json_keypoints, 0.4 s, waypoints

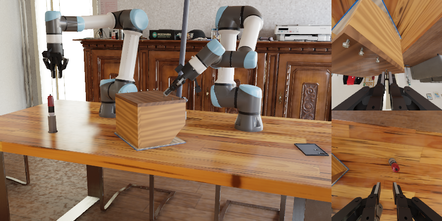R 480 -482 302, 0 0 -100, 11 -99 0, 27. L 482 112 251, 20 -70 -68, 96 28 0, 6. Camera 1868 603 491, -92 -33 -22, -34 94 0
{"right": {"points": [479.6, -481.9, 421.7, 477.3, -458.3, 301.8, 482.6, -505.3, 301.7]}, "left": {"points": [457.3, 195.6, 333.1, 494.2, 115.3, 250.9, 469.4, 108.0, 251.0]}}

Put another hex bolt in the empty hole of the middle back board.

{"right": {"points": [479.4, -482.2, 422.3, 477.0, -458.3, 302.4, 482.4, -505.3, 302.2]}, "left": {"points": [457.3, 198.1, 329.0, 491.7, 117.4, 246.4, 472.3, 111.6, 246.4]}}
